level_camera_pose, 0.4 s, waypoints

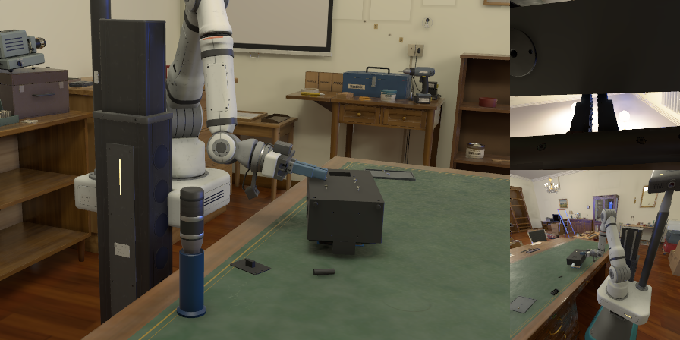R 154 326 1325, 96 18 -23, 23 0 97, 6. Base. Camera 461, 1 24 97, 100 -3 0
R538581581596518477523500597006 B500500500

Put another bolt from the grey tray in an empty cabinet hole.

R538581581596518477523499597021
